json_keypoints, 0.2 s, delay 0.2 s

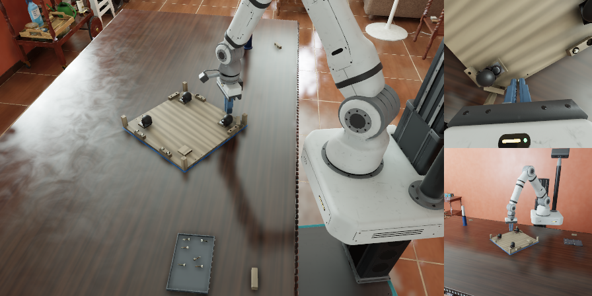R 362 -342 36, 1 -1 -100, 26 -97 1, 6. Base. Camera 486 645 776, -7 -73 -68, -99 10 0
{"arm": {"points": [361.1, -341.5, 155.5, 358.5, -329.7, 35.4, 365.2, -354.9, 35.6]}, "base": [0.0, 0.0, 0.000]}

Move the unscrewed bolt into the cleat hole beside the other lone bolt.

{"arm": {"points": [361.0, -342.4, 155.0, 350.8, -336.9, 34.9, 373.2, -348.1, 35.1]}}
